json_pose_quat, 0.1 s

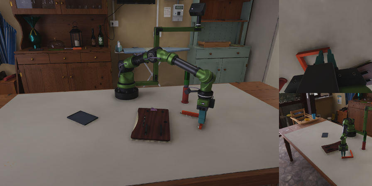R 491 333 46, 1 0 -100, 81 -59 0, 16. Camera 1257 -93 507, -92 14 -36, 15 99 0
{"arm": {"position": [0.491, 0.333, 0.046], "rotation": [0.000, 0.891, 0.454, 0.004], "gripper": 0.016}}

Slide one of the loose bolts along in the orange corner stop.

{"arm": {"position": [0.485, 0.323, 0.046]}}
